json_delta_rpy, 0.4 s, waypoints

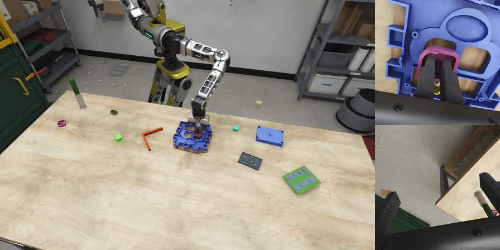R 301 -267 466, -1 0 -100, -1 100 0, 110. L 196 611 66, 0 1 -100, 59 -81 -1, 9. Base. Camera 769 1258 983, -43 -56 -71, -79 61 0

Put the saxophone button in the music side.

{"right": {"position": {"x": 0.1, "y": 0.1, "z": 0.0}}, "left": {"position": {"x": 5.1, "y": 3.4, "z": -11.6}, "rotation": {"roll": 0.0, "pitch": 0.0, "yaw": -0.7}, "grip": 0.00}}
